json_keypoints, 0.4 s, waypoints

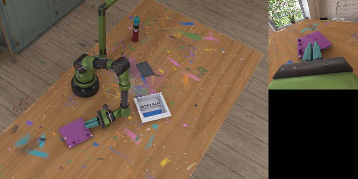R 196 -224 45, -60 -78 -21, -79 61 -2, 9. Camera 841 -889 1657, -29 51 -81, 83 56 6
{"arm": {"points": [267.2, -131.3, 70.1, 207.1, -233.1, 45.1, 184.5, -215.6, 44.6]}}

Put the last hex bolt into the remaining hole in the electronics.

{"arm": {"points": [267.1, -131.3, 66.9, 209.4, -234.9, 41.8, 182.1, -213.8, 41.1]}}
